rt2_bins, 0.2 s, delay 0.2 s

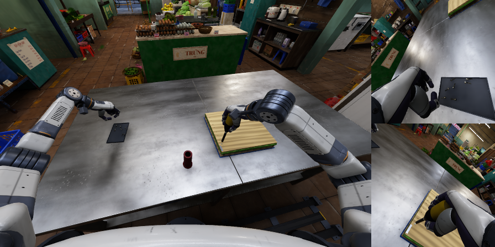R 484 -187 190, 1 5 -100, 97 26 3, 27, tips 16 24 124, 24 65 126, 6 67 125, -10 43 56, -22 42 51. L 642 430 71, -1 1 -100, -66 75 1, 3, tips 17 -34 107, 18 -60 108, 6 -43 74, -10 -40 66, -22 -39 60. Base. Head 0 48. Camera 129 0 597, 67 0 -74, 0 -100 0

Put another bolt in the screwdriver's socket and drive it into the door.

0 128 128 128 128 128 128 224 128 128 128 128 128 128 128 128 128 128 128 128 128 128 128 129 128 115 128 128 128 246 128 128 128 128 128 128 128 128 128 128 128 128 128 128 128 128 128 128 128 128
